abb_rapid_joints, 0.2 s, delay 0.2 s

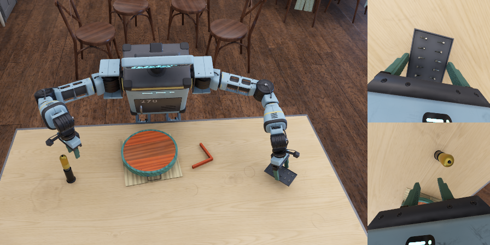R joints 115 71 -70 106 -86 107 -100, 456 -413 247, -1 0 -100, -71 -71 1, 44. L joints 100 78 -85 81 71 -64 -126, 513 633 66, 24 24 -94, 71 -71 0, 96. Torso joints 391. Base. Camera 1505 -17 1495, -70 8 -71, 9 100 3
T_ROB_R: MoveAbsJ [114.8,71.3,-69.6,106.1,-86.0,107.2,-100.0], vmax, fine, tool0;
T_ROB_R: g_MoveTo 44.4;
T_ROB_L: MoveAbsJ [100.0,77.8,-85.1,81.4,71.3,-64.3,-125.9], vmax, fine, tool0;
T_ROB_L: g_MoveTo 95.7;
Set_torso [390.8];
Set_base [0.0,0.0,0.0];

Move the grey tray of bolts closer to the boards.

T_ROB_R: MoveAbsJ [115.2,71.4,-69.4,106.1,-85.8,107.6,-100.0], vmax, fine, tool0;
T_ROB_L: MoveAbsJ [105.4,77.2,-89.9,92.7,68.4,-67.1,-119.4], vmax, fine, tool0;
T_ROB_L: g_MoveTo 85.0;
Set_torso [387.7];
Set_base [-0.1,0.2,0.0];
